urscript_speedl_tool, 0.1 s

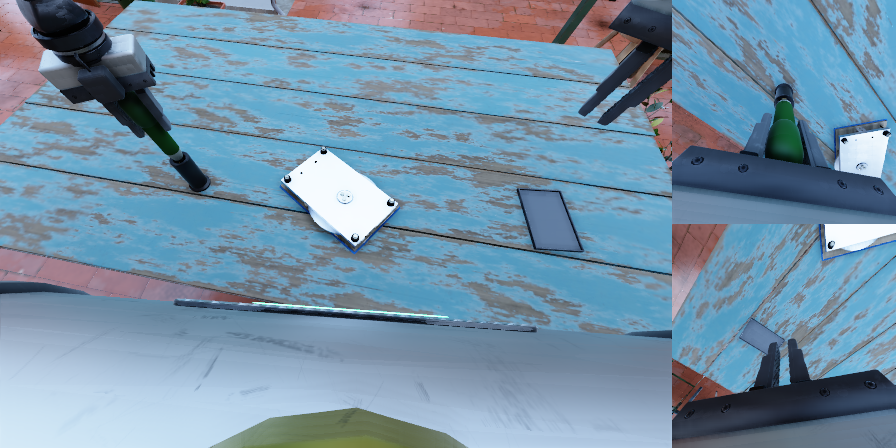R 323 208 257, 0 100 0, -72 0 70, 13. L -320 310 340, 1 100 -1, 94 -1 35, 34. Base. Head 4 64. Camera 1241, 0 90 44, 100 0 0

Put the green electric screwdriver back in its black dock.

speedl(in_tool([0.000, 0.000, 0.000, 0.00, 0.00, 0.00]), a=5) # right
rq_move(225) # right
speedl(in_tool([0.001, 0.000, 0.019, 0.00, 0.00, 0.00]), a=5) # left
rq_move(255) # left
set_base([0.000, 0.000, 0.00])
set_head([0.00, 0.00])
